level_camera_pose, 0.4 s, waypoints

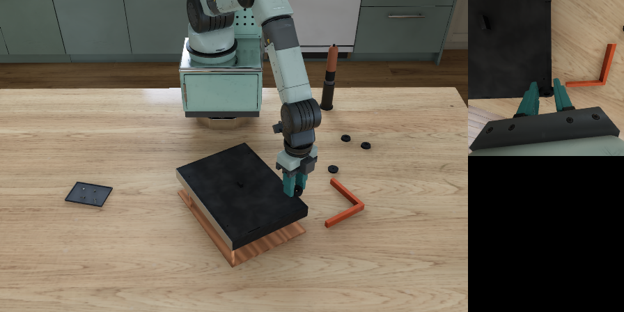R 145 899 948, 0 100 0, 78 0 63, 31. Camera 1033, -1 64 77, 100 1 0
R536725487500600500578500563031

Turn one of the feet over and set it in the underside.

R536726487500600500578500563028
